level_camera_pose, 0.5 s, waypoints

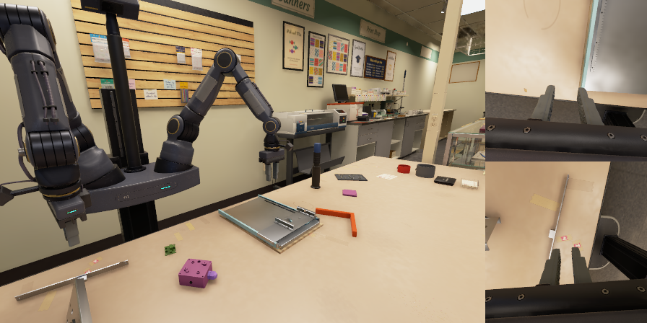R -414 282 456, -17 97 16, -74 -23 63, 16. L 117 296 903, -1 100 0, -78 0 -63, 32. Base. Camera 1163, -1 24 97, 100 4 0
R397570364483597516426477563016 L529574476499600500422500437032 B500500500

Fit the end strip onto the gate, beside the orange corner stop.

R386589356486596525453471583016
